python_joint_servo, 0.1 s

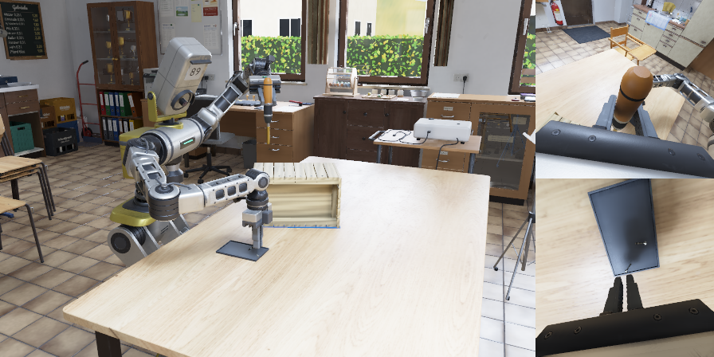R joints 70 49 -74 103 -103 94 -118, 444 -219 53, 0 0 -100, 17 99 0, 8. L joints 147 48 -108 108 -40 45 -8, 404 41 463, 37 -78 -51, -90 -43 0, 30. Torso joints 320. Base. Camera 846 -1460 662, -27 92 -29, 96 28 0
right.servo_j([1.223, 0.848, -1.290, 1.795, -1.794, 1.635, -2.060])
right.gripper.move(0.008)
left.servo_j([2.561, 0.842, -1.878, 1.881, -0.705, 0.782, -0.134])
left.gripper.move(0.030)
torso.move(0.320)
base.move(0.000, 0.000, 0.000)

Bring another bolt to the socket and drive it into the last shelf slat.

right.servo_j([1.220, 0.849, -1.288, 1.800, -1.795, 1.636, -2.023])
right.gripper.move(0.009)
left.servo_j([2.562, 0.843, -1.877, 1.881, -0.705, 0.782, -0.134])
left.gripper.move(0.000)
